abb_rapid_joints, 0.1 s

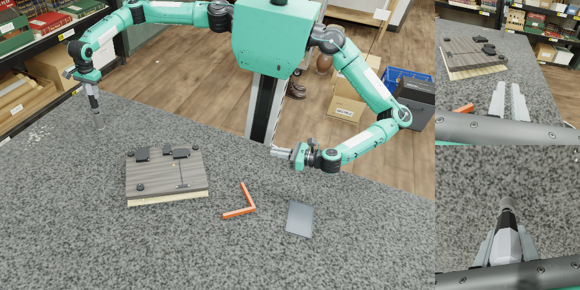R joints 70 78 -74 82 87 -85 -2, 539 -642 947, 0 0 -100, 9 -100 0, 32. L joints 24 57 -42 104 136 -56 93, 492 181 928, 0 -98 -22, -100 0 0, 9. Torso joints 658. Base. Camera 1359 272 1751, -67 -25 -69, -40 91 6
T_ROB_R: MoveAbsJ [69.8,78.4,-74.1,81.5,86.7,-85.0,-2.3], vmax, fine, tool0;
T_ROB_R: g_MoveTo 32.3;
T_ROB_L: MoveAbsJ [24.2,57.0,-42.1,104.5,135.6,-55.7,93.0], vmax, fine, tool0;
T_ROB_L: g_MoveTo 9.2;
Set_torso [657.7];
Set_base [0.0,0.0,0.0];

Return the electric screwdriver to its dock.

T_ROB_R: MoveAbsJ [69.7,78.5,-74.1,81.7,86.6,-84.9,-2.1], vmax, fine, tool0;
T_ROB_R: g_MoveTo 22.1;
T_ROB_L: g_MoveTo 9.6;
Set_base [0.0,0.1,0.0];
